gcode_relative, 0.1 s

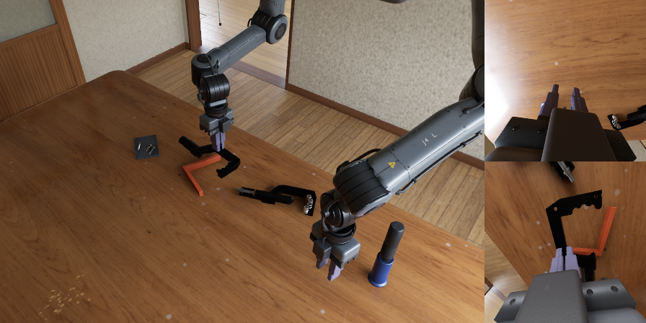R 321 -252 856, 0 0 -100, 99 -13 0, 7. L 511 245 879, 0 0 -100, -29 -96 1, 27. Base. Camera 1039 431 1664, -58 -47 -66, -63 78 0

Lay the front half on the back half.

T1 G91 G1 X-3.8 Y21.0 Z0.0 A0.1 B-0.2 C2.7 S0.0
